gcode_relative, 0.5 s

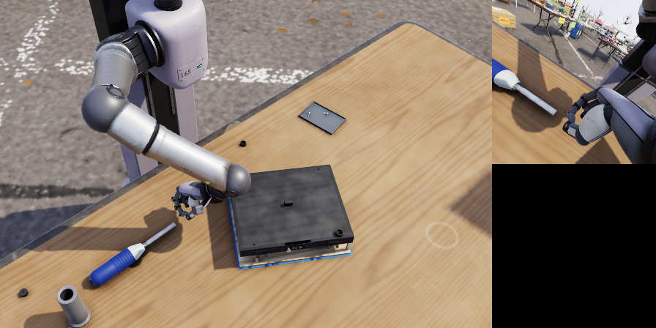R 393 -249 794, 0 -37 -93, -100 0 0, 0, tips 15 34 90, 17 44 92, 6 37 56, -8 35 50. Base. Camera 991 -598 1788, -47 44 -77, 67 75 1

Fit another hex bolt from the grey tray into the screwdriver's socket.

G91 G1 X-1.2 Y-8.2 Z-13.5 A-0.1 B-0.2 C0.0 S0.0
